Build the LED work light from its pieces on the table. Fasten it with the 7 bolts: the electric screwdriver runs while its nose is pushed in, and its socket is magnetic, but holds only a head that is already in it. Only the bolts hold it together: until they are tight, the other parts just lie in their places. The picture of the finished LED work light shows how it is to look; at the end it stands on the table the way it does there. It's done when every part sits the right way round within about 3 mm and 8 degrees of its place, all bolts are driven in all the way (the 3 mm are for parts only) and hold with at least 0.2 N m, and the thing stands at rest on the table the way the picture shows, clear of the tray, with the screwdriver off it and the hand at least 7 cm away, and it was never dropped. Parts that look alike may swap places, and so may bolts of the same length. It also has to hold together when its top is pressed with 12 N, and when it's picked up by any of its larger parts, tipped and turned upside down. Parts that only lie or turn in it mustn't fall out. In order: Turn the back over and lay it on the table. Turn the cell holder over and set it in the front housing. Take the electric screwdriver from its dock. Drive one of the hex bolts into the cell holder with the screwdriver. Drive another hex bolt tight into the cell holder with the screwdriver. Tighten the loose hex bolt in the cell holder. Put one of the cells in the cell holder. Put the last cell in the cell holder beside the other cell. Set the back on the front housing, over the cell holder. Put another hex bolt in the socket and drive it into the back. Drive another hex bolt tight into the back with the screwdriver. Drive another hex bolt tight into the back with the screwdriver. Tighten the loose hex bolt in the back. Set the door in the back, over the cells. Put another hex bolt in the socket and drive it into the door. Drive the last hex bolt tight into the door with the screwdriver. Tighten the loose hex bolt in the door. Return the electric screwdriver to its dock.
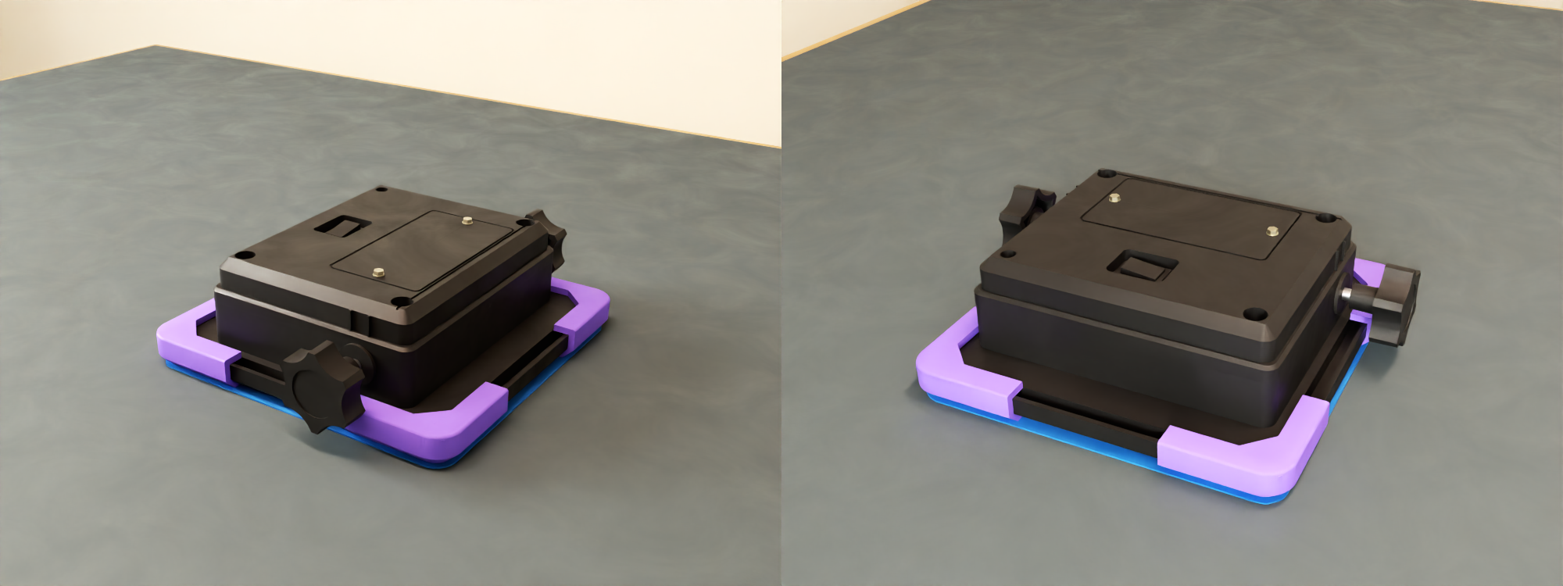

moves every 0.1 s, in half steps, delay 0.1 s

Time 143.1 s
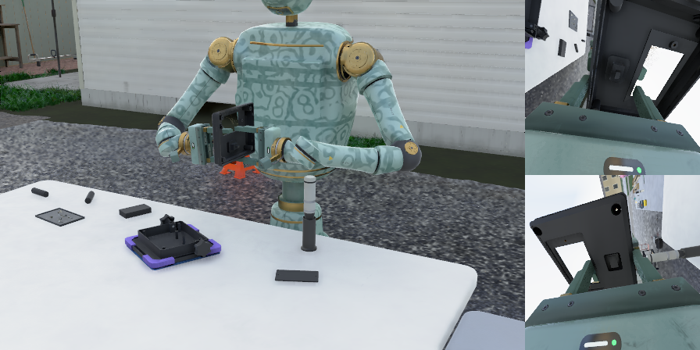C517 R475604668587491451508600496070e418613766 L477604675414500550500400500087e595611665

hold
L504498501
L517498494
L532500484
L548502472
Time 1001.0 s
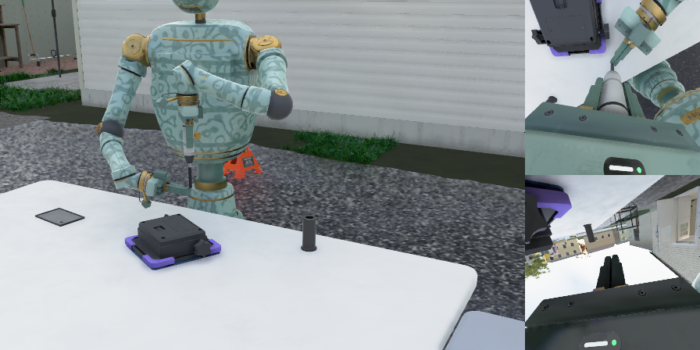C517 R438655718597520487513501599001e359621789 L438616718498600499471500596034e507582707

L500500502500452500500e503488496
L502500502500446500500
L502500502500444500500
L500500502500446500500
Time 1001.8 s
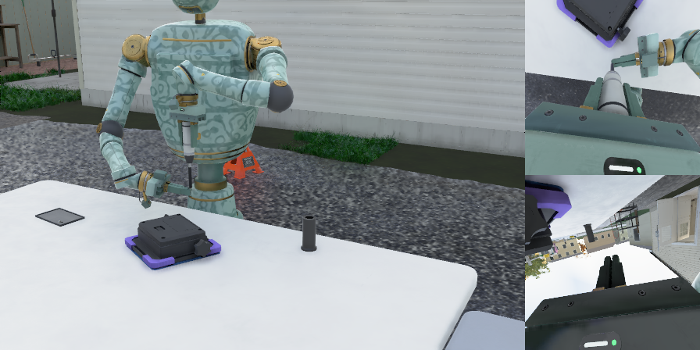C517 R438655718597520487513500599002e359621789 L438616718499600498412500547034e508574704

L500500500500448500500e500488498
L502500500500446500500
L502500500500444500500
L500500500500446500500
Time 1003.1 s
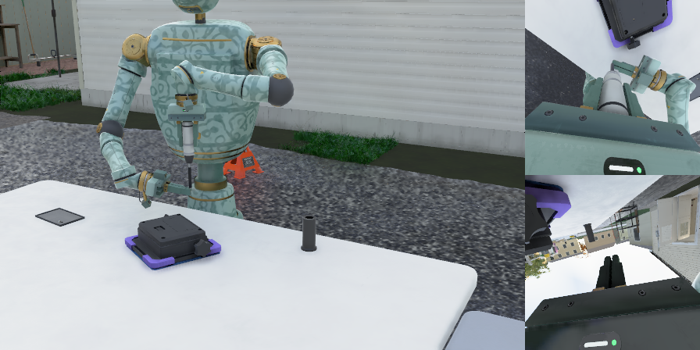C517 R438655718597519487513500599002e359621789 L438617718500600499400500505034e508571704

R500498500
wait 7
L502498500500502500500
L502500500500520500500
L500500500498542500500
L500500500498554500500
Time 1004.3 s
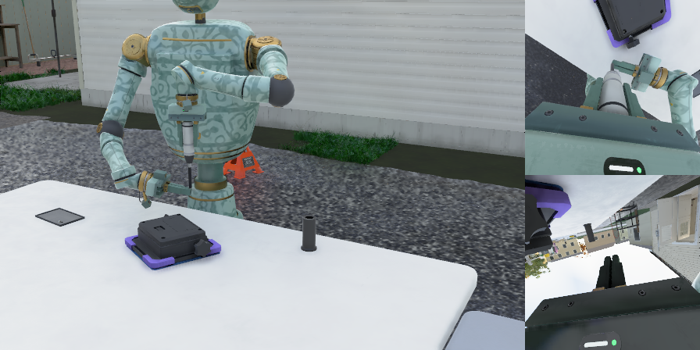C517 R438655718597519487513500599002e359621789 L438617718499600499402500519034e508572704

L500500500498556500500e499522506
L500500500498554500500
L500498500498554500500
L500496500500554500500
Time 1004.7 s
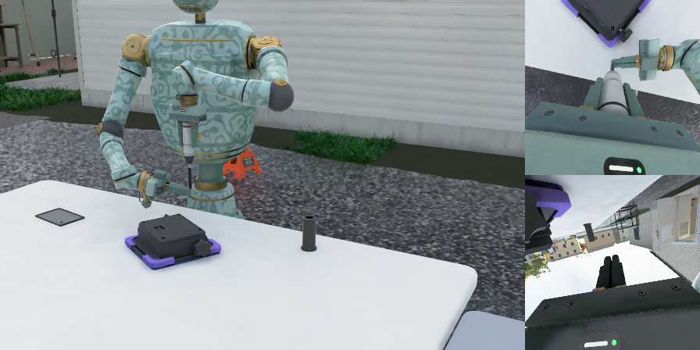C517 R438654718597519487513500599001e359621789 L438617718499600499417500556034e508576705

L500498500500554500500e497520506
L500498500498554500500
L500498500498554500500
L500496500498554500500
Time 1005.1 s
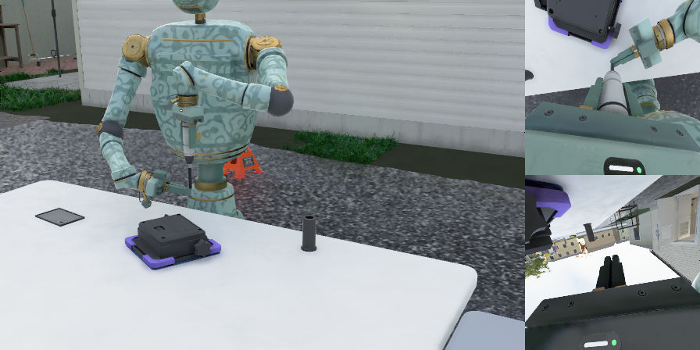C517 R438654718597519487513500599001e359621789 L438617718498600500446499584034e508580706

L502498500498554500500e497520510
L502498500498554500500
L500498500498548500500
L500498500498516500500
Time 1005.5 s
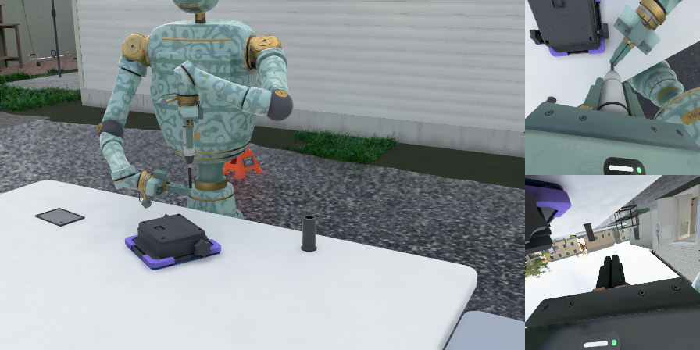C517 R438654718597519487513500599001e359621789 L438617718498600501482499598034e507583708

L500498500498484500500
L500498500498480500500
hold
hold
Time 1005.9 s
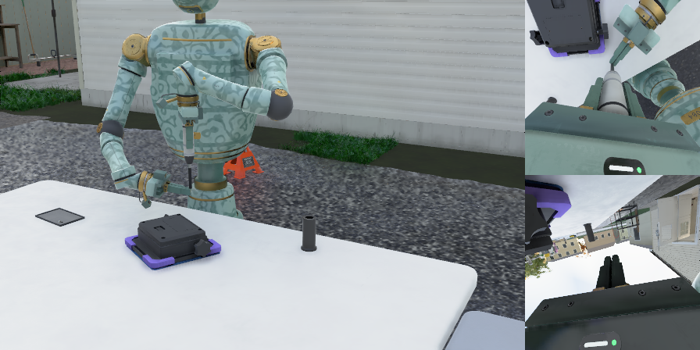C517 R438654718597519487513500599002e359621789 L438617718498600500474499596034e507582708

hold
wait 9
R502500502500500500514
R502500502500500500509
hold
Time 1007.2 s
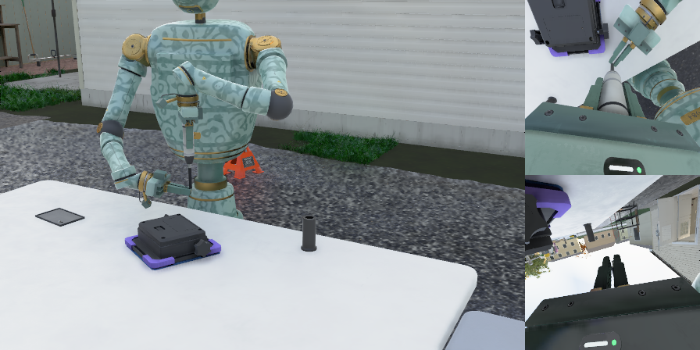C517 R438655718597519487513500599011e359621789 L438617717498600500474500596034e507582707

hold
R494498501 L500494500500498500500
R479500505 L497484494500494500500
R458500508498498502500 L489478478500484500500
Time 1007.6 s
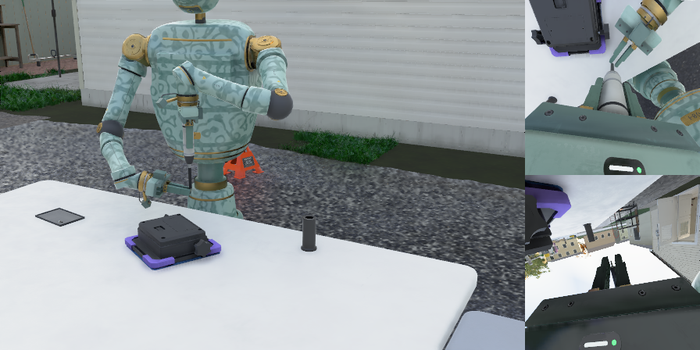C517 R436654719597519487513500599011e358621790 L437616717498600499472500596034e507581707

R440494510495494507500 L478482453500468500500e481484491
R428492510489484519500 L469492431500452500500
R424504512479468537500 L467498419500442500500
R422516511469454550500 L467500415498440500500e468490496
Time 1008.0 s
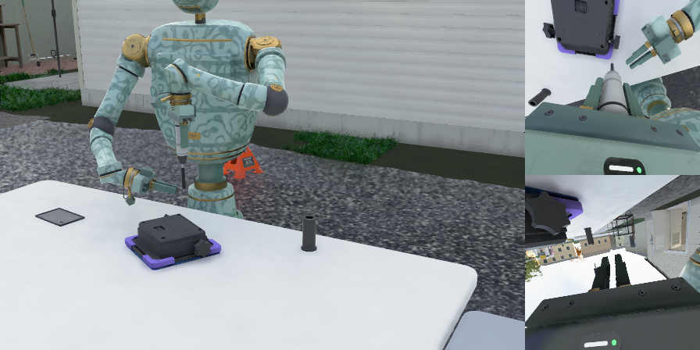C517 R422654721595532496501510600011e348616789 L432614704499600500443500582034e502578705

R418522509466448558500 L467500415498440502500
R414522508465446560500 L472504425498448502500
R414522508465448560500 L479514449498464502500
R412522508465448560500 L488526472498480500500
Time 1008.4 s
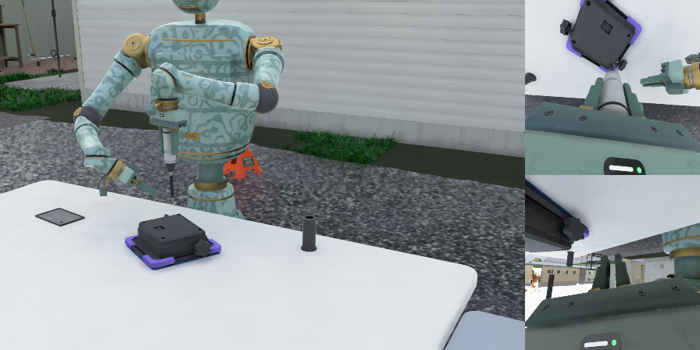C517 R404659723571569514458525587011e339605780 L426616688499600499418500557034e495577705

R410520506465446560500 L495532491
R406516505464444558500 L500532502
R403516503462440553500e477480509 L499528504500500502500
R397514500463436547500 L499520504
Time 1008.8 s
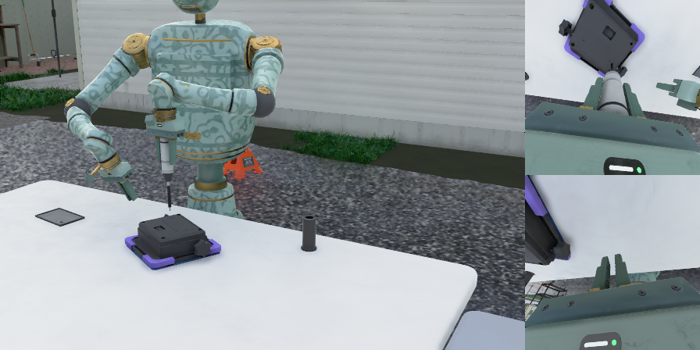C517 R385663723531594513419519555011e334599779 L425623687499600498416500554034e494581707

R395512498464432539500 L499510504
R397512498466428530500
R397512502469424520500
R396512504474422511500
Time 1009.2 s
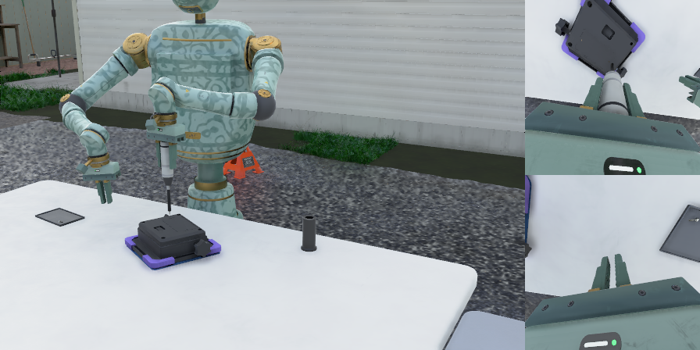C517 R363666723507600497400507504011e327597788 L425625688499600498416500554034e494582707

R398514506479418503500
R400514504482416500500
R405512503484416496500
R411514504484420496500
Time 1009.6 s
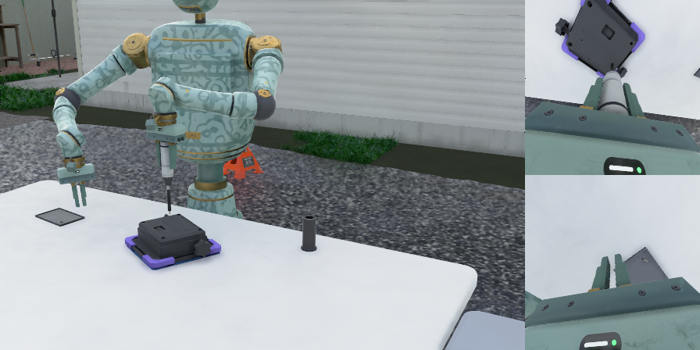C517 R342669724512599489416504446011e320593797 L425625688499600498416500554034e494582707

R421524505486430496500
R441532506490446499500
R471534504494470499500
R494528501
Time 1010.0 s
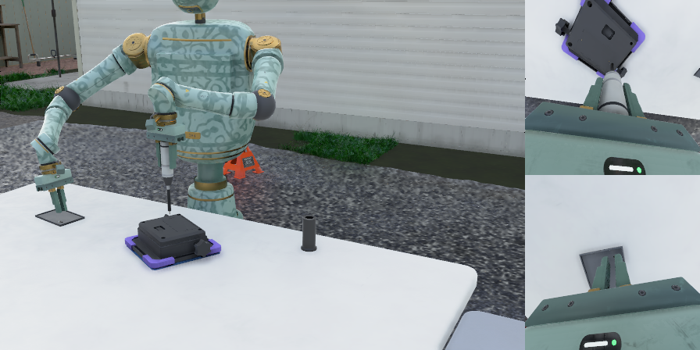C517 R329675724519597488443501418011e321594798 L425625688499600498416500554034e494582707

R502514500
hold
hold
hold
hold
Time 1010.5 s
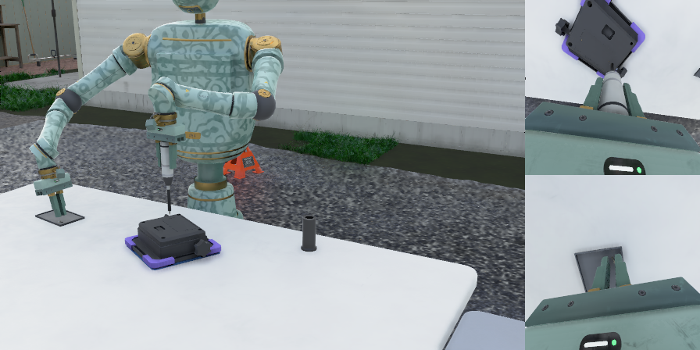C517 R329677724519597487443500418011e321595798 L425625688499600498416500554034e494582707

hold
hold
hold
hold
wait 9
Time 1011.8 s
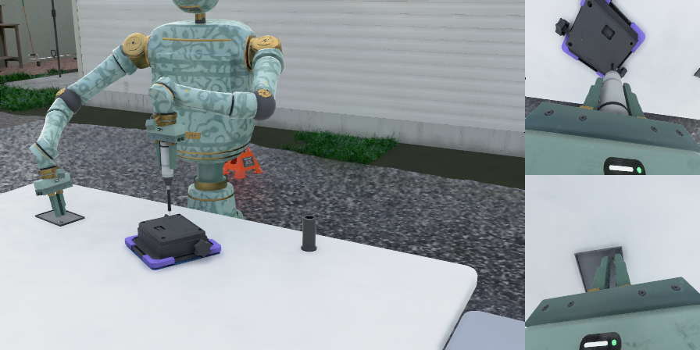C517 R329677724519597487443500418011e321594798 L425625688499600498416500554034e494582707

hold
hold
hold
hold
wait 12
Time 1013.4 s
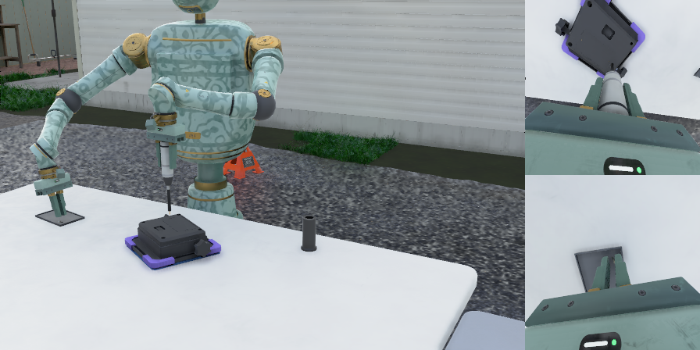C517 R329677724519597487443500418011e321595798 L425625688499600498416500554034e494582707

hold
hold
hold
hold
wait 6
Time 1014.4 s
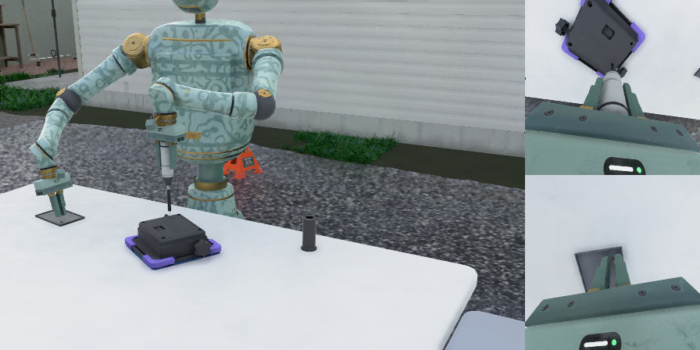C517 R329677724519597487443500418011e321594798 L425625688499600498416500554034e494582707

hold
hold
hold
hold
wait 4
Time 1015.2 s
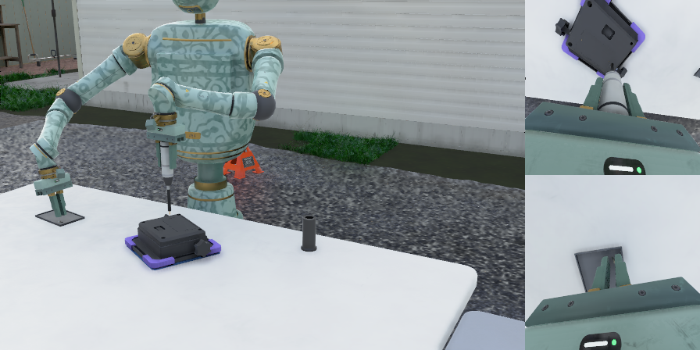C517 R329677724519597487443500418011e321594798 L425625688499600498416500554034e494582707

hold
hold
hold
hold
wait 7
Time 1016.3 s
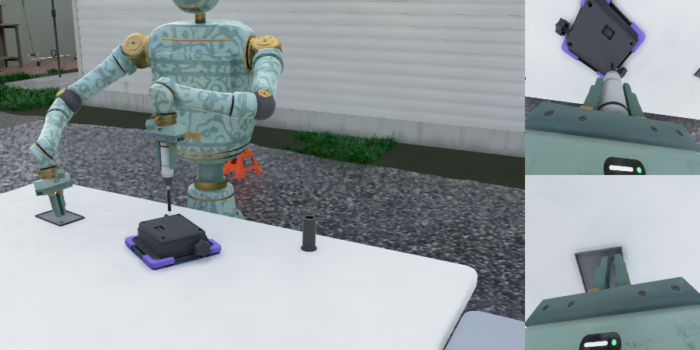C517 R329677724519597487443500418011e321594798 L425625688499600498416500554034e494582707

hold
hold
hold
hold
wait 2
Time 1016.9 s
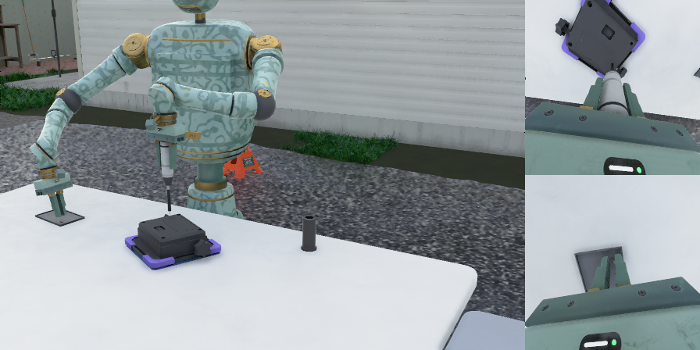C517 R329677724519597487443500418011e321594798 L425625688499600498416500554034e494582707

hold
hold
hold
hold
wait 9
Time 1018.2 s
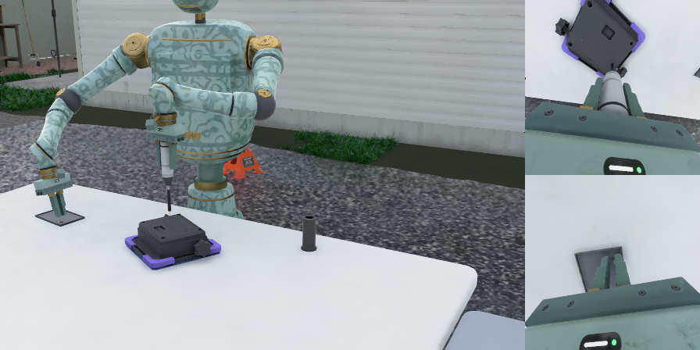C517 R329677724519597487443500418011e321594798 L425625688499600498416500554034e494582707

hold
hold
hold
hold
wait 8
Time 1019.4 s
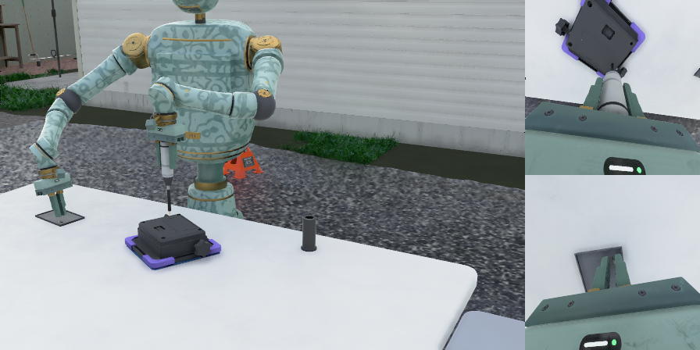C517 R329677724519597487443500418011e321594798 L425625688499600498416500554034e494582707

hold
hold
hold
hold
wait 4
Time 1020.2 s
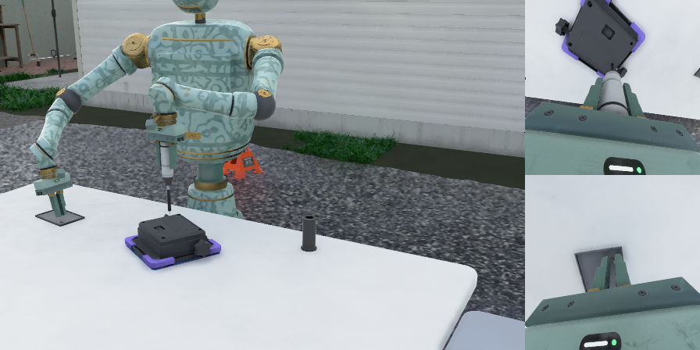C517 R329677724519597487443500418011e321595798 L425625688499600498416500554034e494582707

hold
hold
hold
hold
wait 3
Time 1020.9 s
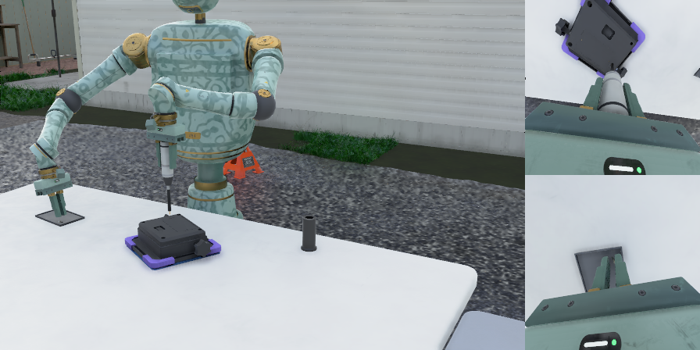C517 R329677724519597487443500418011e321594798 L425625688499600498416500554034e494582707

hold
hold
hold
hold
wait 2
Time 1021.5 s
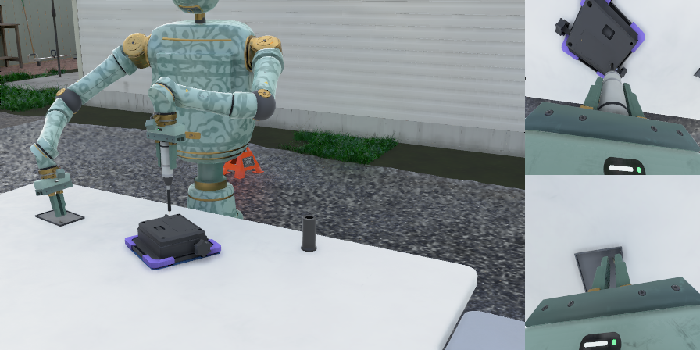C517 R329677724519597487443500418011e321595798 L425625688499600498416500554034e494582707

hold
hold
hold
hold
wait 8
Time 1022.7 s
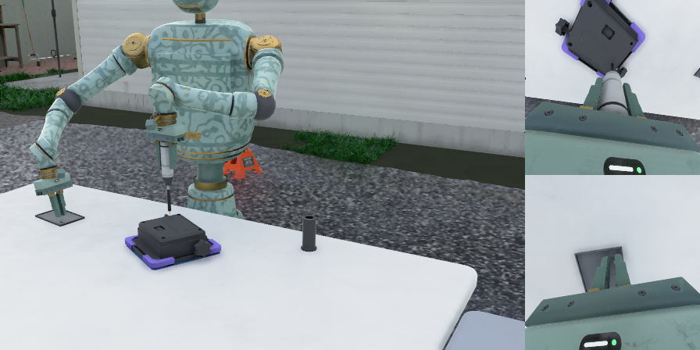C517 R329677724519597487443500418011e321595798 L425625688499600498416500554034e494582707

hold
hold
hold
hold
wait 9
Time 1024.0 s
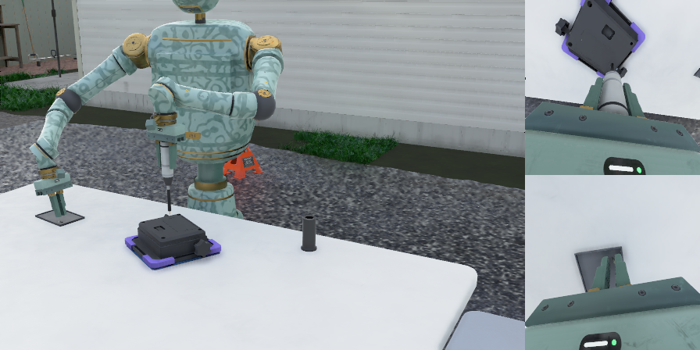C517 R329677724519597487443500418011e321594798 L425625688499600498416500554034e494582707

hold
hold
hold
hold
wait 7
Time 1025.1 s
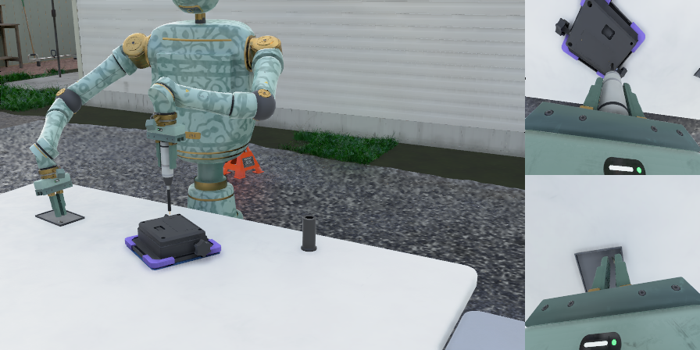C517 R329677724519597487443500418011e321595798 L425625688499600498416500554034e494582707

hold
hold
hold
hold
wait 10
